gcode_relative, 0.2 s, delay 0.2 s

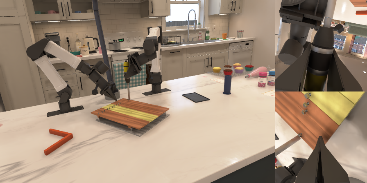R 184 -34 53, 28 59 -76, -32 -69 -65, 0. L 202 38 178, -24 -89 -38, 97 -26 -2, 32. Camera 1169 -317 412, -88 38 -30, 41 91 -7

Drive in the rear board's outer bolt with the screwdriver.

T2 G91 G1 X0.0 Y-0.3 Z-1.2 A0.0 B0.0 C0.0 S21.9
